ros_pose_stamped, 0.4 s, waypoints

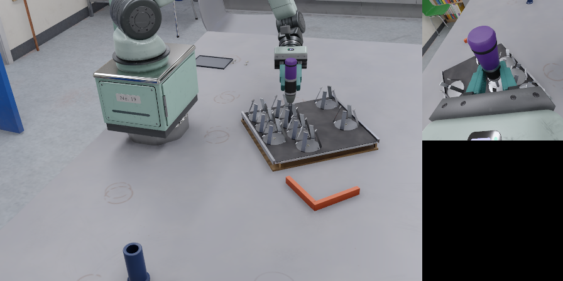R 401 91 152, 20 -85 -49, -97 -24 0, 33. Camera 714 -1230 812, -34 78 -52, 93 36 -7
pose: {position: {x: 0.4007, y: 0.0913, z: 0.1521}, orientation: {x: 0.680, y: -0.533, z: 0.395, w: 0.312}}
gripper: {position: 0.0326}

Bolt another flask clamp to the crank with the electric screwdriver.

pose: {position: {x: 0.4007, y: 0.0913, z: 0.1491}, orientation: {x: 0.682, y: -0.533, z: 0.395, w: 0.308}}
gripper: {position: 0.0000}
